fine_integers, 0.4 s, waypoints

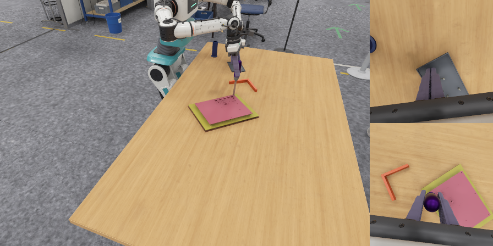R 526 -365 174, 26 0 -97, 0 -100 0, 32. L 429 78 15, 0 0 -100, 100 7 0, 2. Base. Camera 647 -1538 783, -26 72 -64, 94 34 0
52565,-36480,17377,-31113,-32,-4090,3216,42902,7799,1500,-21419,-22981,2,198,0,0,0

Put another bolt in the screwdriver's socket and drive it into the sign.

52512,-36508,18129,-31110,-42,-4086,25,43381,7451,5777,-21795,-23090,603,311,-7,-1,-2
